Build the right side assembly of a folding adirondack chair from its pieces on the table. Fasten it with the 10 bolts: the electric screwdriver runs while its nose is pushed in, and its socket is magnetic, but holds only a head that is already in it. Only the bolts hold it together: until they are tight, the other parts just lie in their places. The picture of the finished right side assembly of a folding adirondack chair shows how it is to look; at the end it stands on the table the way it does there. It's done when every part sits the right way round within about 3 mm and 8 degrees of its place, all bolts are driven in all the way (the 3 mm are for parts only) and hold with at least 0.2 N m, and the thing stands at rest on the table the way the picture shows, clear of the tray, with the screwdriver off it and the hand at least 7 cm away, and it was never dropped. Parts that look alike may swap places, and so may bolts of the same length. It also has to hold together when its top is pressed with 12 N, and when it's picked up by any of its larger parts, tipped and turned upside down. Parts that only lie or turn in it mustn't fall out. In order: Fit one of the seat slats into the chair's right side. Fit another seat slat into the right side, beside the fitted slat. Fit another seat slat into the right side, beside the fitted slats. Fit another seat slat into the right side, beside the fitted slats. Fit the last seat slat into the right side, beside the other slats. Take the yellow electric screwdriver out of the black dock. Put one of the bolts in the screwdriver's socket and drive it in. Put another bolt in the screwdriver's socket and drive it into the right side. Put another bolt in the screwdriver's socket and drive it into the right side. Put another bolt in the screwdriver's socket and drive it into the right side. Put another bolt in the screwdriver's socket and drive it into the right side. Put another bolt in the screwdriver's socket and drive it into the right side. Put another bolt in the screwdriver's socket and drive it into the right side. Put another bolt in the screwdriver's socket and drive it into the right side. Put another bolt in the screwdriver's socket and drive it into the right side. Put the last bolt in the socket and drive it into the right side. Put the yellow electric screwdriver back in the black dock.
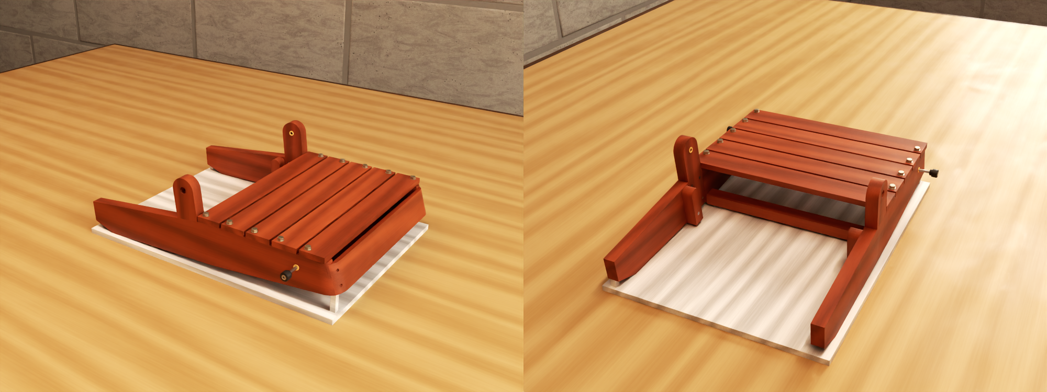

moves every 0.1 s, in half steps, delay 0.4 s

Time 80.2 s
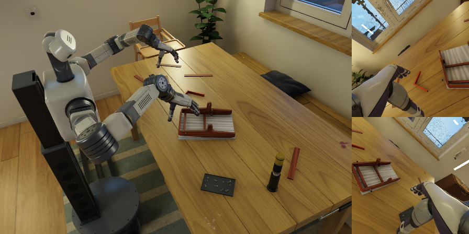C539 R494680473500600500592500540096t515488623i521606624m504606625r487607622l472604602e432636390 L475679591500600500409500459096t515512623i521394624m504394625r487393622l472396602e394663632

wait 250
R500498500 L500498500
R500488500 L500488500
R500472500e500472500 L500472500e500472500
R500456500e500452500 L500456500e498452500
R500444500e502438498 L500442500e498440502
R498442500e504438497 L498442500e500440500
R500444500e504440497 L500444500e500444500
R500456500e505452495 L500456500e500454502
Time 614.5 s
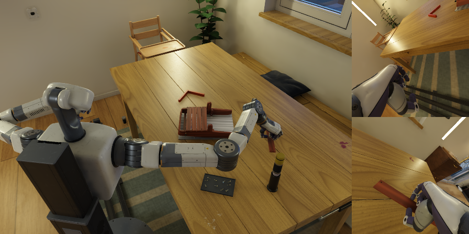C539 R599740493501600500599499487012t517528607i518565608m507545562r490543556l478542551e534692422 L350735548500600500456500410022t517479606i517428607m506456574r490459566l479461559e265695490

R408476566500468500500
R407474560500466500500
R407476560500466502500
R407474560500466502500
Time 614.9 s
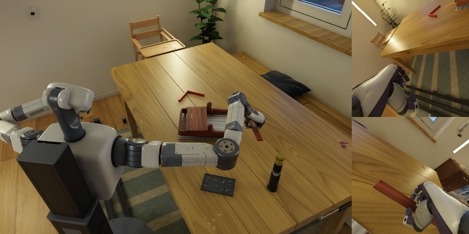C539 R582735507500600500600500509012t517528607i518565608m507545562r490543556l478542551e534693424 L350735548500600500456500410022t517479606i517428607m506456574r490459566l479461559e265695490

R403474561500466502500
R403474561500466500500e498504539
R402478559500466500500
R400480557500464500500
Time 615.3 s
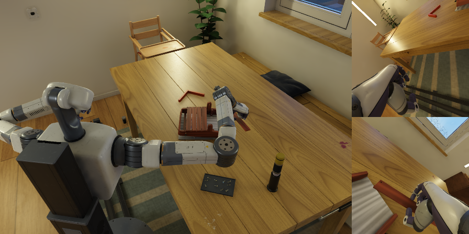C539 R563730519500600500595500531012t517528607i518565608m507545562r490543556l478542551e534693428 L350735548500600500456500410022t517479606i517428607m506456574r490459566l479461559e265694490

R400480554500464502500
R400480547500466502500
R398482546500466500500
R396484544500464500500
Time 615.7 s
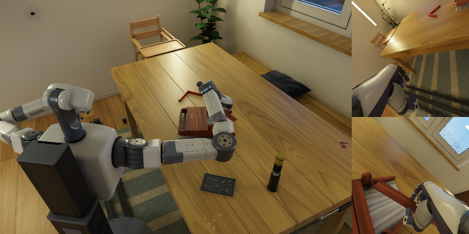C539 R544725531501600500585499553012t517528607i518565608m507545562r490543556l478542551e533695436 L350735548500600500456500410022t517479606i517428607m506456574r490459566l479461559e265696490

R394486542500464500500i501491496
R395486536500464502500
R403488529500466502500e485500543
R415490523500472500500
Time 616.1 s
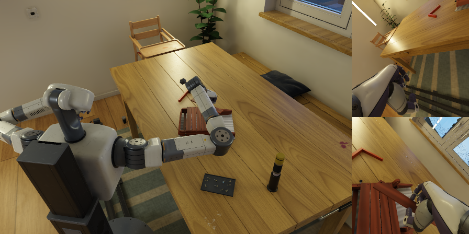C539 R523721541501600500570500572012t517528607i518565608m507545562r490543556l478542551e531697446 L350734548500600500456500410022t517479606i517428607m506456574r490459566l479461559e265695490

R436492517500480500500
R457496511500486500500
R481496505
hold
